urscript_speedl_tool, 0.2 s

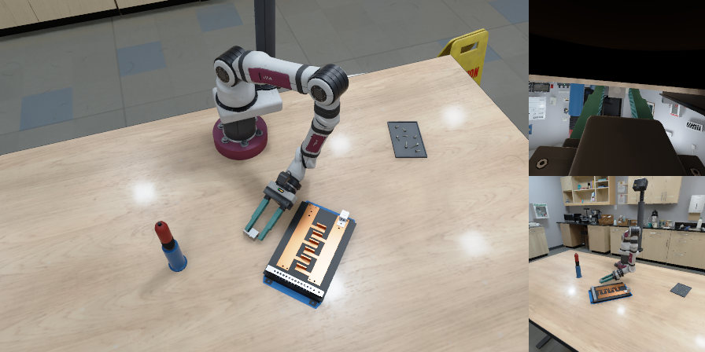R -43 959 510, -57 38 -73, 79 0 -62, 33. Camera 972, -2 81 59, 100 2 0

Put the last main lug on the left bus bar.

speedl(in_tool([0.000, 0.000, 0.000, 0.00, 0.00, 0.00]), a=5)
rq_move(255)
